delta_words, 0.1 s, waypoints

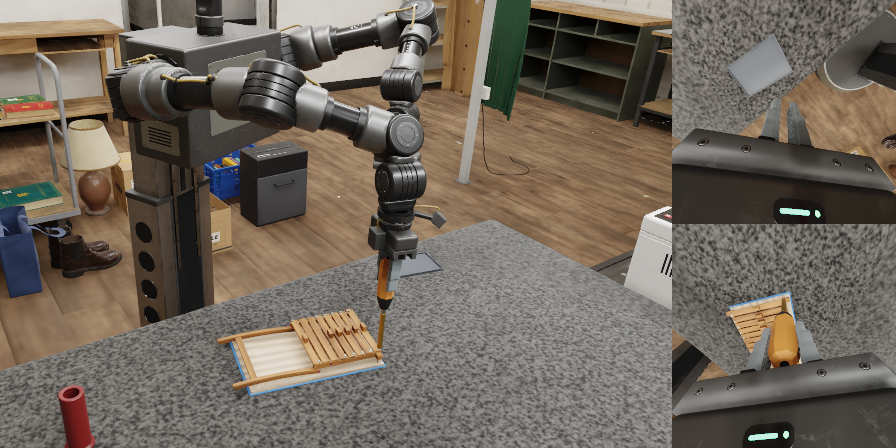R 132 629 1039, -3 100 -1, 36 0 -93, 31. L 181 636 1467, 0 100 0, -94 0 35, 12. Base. Camera 829, 2 44 90, 100 -5 0

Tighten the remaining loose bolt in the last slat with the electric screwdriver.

R down 3 away 1 tipaway 0 close 31 L right 0 tipaway 0 B500500500
